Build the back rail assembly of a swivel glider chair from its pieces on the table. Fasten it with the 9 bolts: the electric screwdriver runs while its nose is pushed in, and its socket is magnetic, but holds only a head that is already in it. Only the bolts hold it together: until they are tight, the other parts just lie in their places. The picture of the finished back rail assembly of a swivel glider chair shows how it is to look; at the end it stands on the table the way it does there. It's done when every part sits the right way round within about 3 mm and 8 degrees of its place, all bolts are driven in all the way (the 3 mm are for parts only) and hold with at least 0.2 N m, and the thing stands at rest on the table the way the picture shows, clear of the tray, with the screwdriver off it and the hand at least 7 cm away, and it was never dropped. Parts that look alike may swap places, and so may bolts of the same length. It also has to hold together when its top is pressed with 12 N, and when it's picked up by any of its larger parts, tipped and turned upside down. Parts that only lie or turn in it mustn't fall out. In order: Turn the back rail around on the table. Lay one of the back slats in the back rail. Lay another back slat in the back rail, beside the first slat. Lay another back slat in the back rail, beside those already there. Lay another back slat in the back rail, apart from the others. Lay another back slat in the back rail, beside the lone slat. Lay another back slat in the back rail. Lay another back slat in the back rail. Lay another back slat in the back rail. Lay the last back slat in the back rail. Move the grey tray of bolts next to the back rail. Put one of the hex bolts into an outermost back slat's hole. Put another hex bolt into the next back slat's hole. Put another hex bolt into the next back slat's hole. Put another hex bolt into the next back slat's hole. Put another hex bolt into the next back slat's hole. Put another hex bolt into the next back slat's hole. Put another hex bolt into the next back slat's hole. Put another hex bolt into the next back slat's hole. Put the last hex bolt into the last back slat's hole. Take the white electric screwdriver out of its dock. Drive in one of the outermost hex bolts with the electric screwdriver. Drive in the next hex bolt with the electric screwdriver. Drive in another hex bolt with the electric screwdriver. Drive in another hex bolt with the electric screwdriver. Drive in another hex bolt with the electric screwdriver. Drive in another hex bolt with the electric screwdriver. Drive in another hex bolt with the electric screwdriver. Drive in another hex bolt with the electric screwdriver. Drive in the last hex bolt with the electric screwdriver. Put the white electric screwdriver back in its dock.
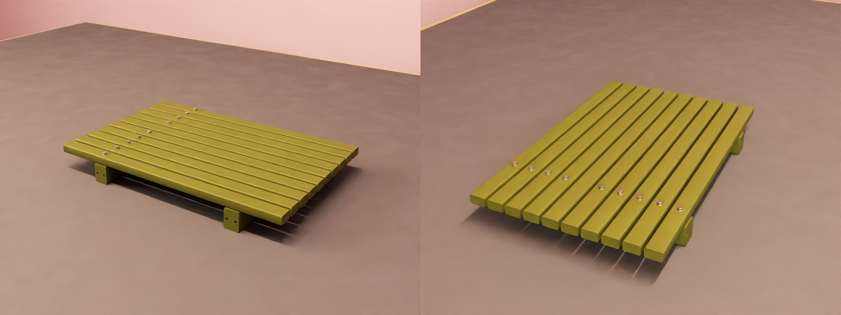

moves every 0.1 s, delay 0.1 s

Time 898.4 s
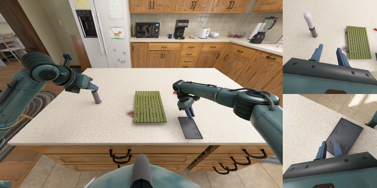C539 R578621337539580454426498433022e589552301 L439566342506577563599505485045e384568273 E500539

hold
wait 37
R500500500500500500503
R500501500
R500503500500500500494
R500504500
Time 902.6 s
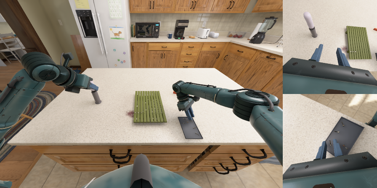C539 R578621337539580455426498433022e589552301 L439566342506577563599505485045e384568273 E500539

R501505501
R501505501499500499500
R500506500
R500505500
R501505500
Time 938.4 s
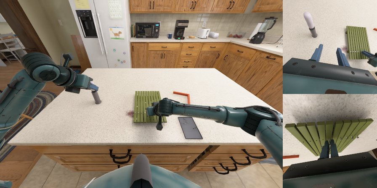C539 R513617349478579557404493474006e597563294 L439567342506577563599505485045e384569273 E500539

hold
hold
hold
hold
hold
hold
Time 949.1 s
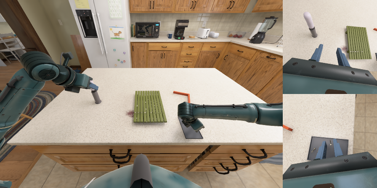C539 R581621324558580515527498404022e611549286 L439566342506577563599505485045e384568274 E500539

R500501500
R501502500500500500496
R501504500
R500505501
R499506501
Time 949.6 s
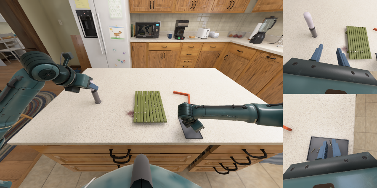C539 R581622324559580515527498404016e611549286 L439566342506577563599505485045e384568274 E500539

R499506501
R500506500
R500505500500500500503
R500505500
R500505500500500500495
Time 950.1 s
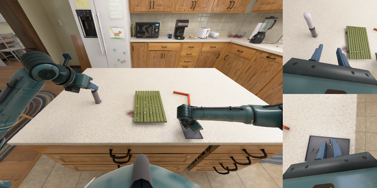C539 R581625324558580515527498404019e610550287 L439566342506577563599505485045e384568274 E500539

R500505500
R500504500
R500504500
R500503501
R500500500
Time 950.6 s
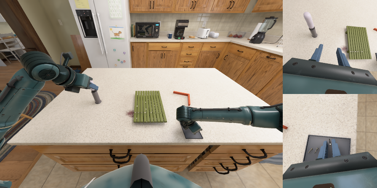C539 R581627325559580515527498404014e610552287 L439566342506577563599505485045e384568274 E500539

hold
hold
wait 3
R500500500500500500495
hold
R500500500500500500497
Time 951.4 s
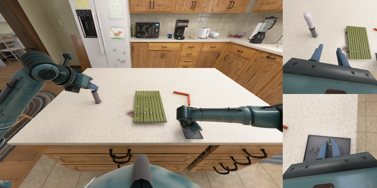C539 R581627324558580515527498404011e610552287 L439566342506577563599505485045e384568274 E500539

R500500500500500500497
hold
hold
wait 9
R500498500
R500494500
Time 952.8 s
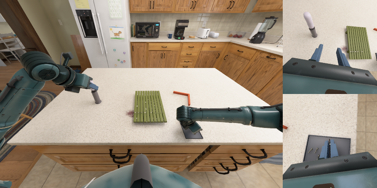C539 R581627324559580515527498404006e610552287 L439566342506577563599505485045e384568274 E500539

R499488501501500500500
R498481501501501501500
R495477501502504503500
R490477503503507506500
R484479506505511510500
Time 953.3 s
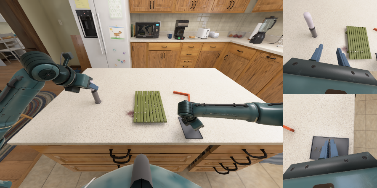C539 R579618325556581515523501403006e611549286 L439566342506577563599505485045e384568274 E500539

R477484507508516514500
R473487508509518517500
R471489509510519518500
R470490510510520518500
R470491510510520518500
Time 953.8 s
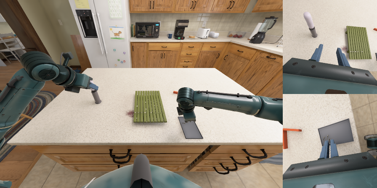C539 R565611329536592514490519402006e611548287 L439566342506577563599505485045e384568274 E500539

R470492511510520518500e497501503
R469493512510519519500
R469494513510519519500
R469495513510520518500
R469496512510520518500
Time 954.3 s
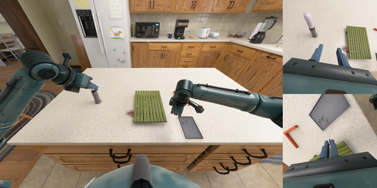C539 R547606336510597523448525418006e609549288 L439566342506577563599505485045e384568274 E500539

R469497512510520518500
R470498511510520519500
R470499511510519519500
R471501511510519518500
R473502511510519517500
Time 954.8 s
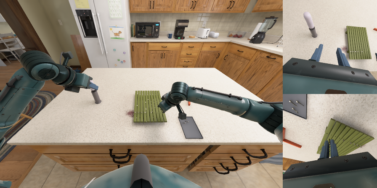C539 R530605343489590541416514448006e605556290 L439566342506577563599505485045e384568274 E500539

R476505510509517516500
R480510508507514513500e492515500
R486514506505510510500
R492516503503505506500
R497515501502502502500
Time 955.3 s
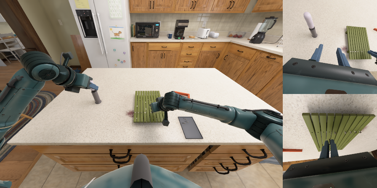C539 R519609349481580556404497472006e600565290 L439566342506577563599505485045e384568274 E500539

R499511500
R500508499500500500500
hold
hold
hold
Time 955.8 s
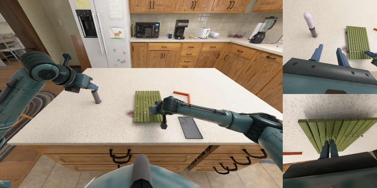C539 R519614348481580557404497473006e599568289 L439566342506577563599505485045e384568274 E500539

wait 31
R500500501
R500502501
R500503501
R501503501501500499500
hold
R500502500500500500500
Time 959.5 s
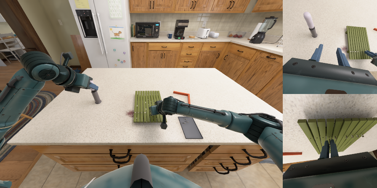C539 R519615349482579558404497473006e599568289 L439566342506577563599505485045e384568274 E500539

R499503499
hold
R500501500
R500501500
hold
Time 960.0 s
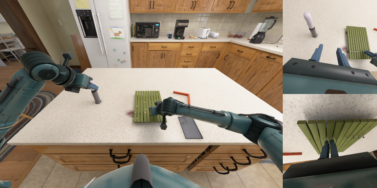C539 R519616349482579558404497473006e599569289 L439566342506577563599505485045e384568274 E500539

R500501500
hold
R500501500
R500501500
hold
R500501500
hold
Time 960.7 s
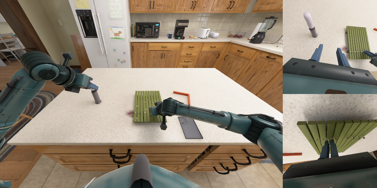C539 R519616349482579558404497473006e599569289 L439566342506577563599505485045e384568274 E500539

hold
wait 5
R500501500
R500501499
hold
hold
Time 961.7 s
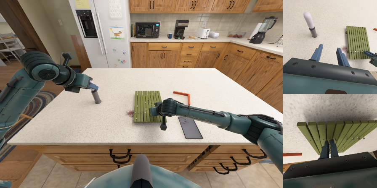C539 R519617349481579558404497473006e599569289 L439566342506577563599505485045e384568274 E500539

R500501500
hold
R500501500
hold
R500501500
hold
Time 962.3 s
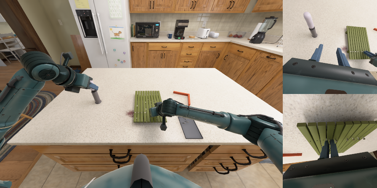C539 R519617349482579558404497473006e599570289 L439566342506577563599505485045e384568274 E500539

hold
hold
hold
hold
Re494527488
hold
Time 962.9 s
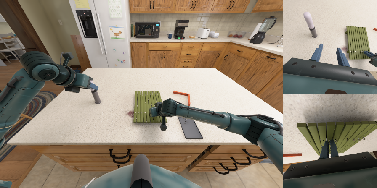C539 R519617349482580558404497473006e599570289 L439566342506577563599505485045e384568274 E500539

hold
hold
hold
hold
hold
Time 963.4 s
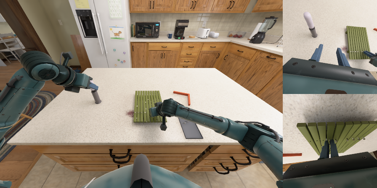C539 R519617349482579558404497473006e598576286 L439566342506577563599505485045e384568274 E500539

hold
hold
hold
hold
hold
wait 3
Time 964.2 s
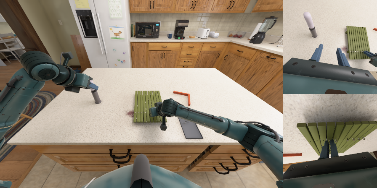C539 R519617349482580558404497473006e598576286 L439566342506577563599505485045e384568274 E500539

hold
hold
hold
hold
hold
hold
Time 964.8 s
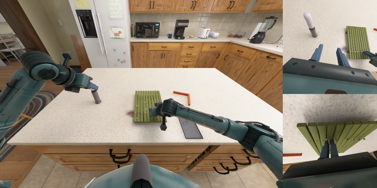C539 R519617349482580558404497473006e598576286 L439566342506577563599505485045e384568274 E500539

hold
hold
hold
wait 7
R500499500
R500499500500500500504
